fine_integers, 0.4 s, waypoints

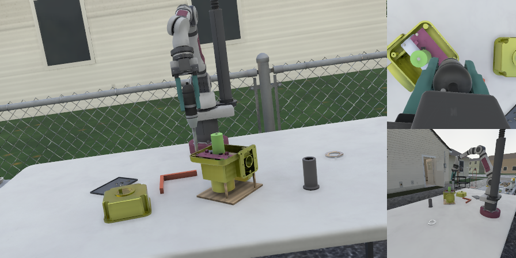R 498 -47 1049, 32 1 -95, 4 -100 0, 35. Camera 1689 -28 1258, -97 -2 -23, 2 99 -14
49758,-4690,104938,-30924,-565,-5026,3520

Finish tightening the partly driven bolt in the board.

49204,-4855,104841,-30968,-552,-4919,35
